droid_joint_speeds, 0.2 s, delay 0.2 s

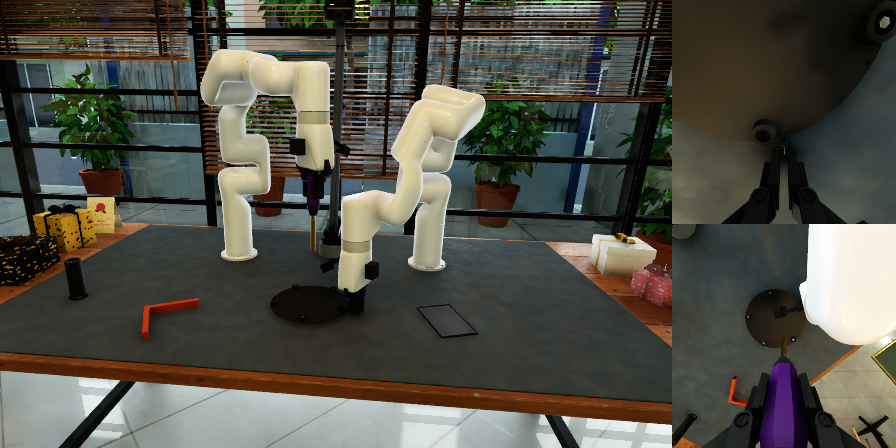R joints 21 3 21 96 -1 81 -93, 430 -7 332, -1 0 -100, 71 70 -1, 29. L joints -11 19 41 136 -28 33 -66, 429 107 31, 2 3 -100, -88 48 0, 8. Camera 1378 136 528, -95 -9 -29, -10 100 2

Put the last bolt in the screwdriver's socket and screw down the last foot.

[0.00, 0.00, 0.00, 0.00, 0.00, 0.00, 0.00, 1.00, 0.02, 0.03, -0.03, -0.01, -0.04, -0.02, 0.03, 0.90]
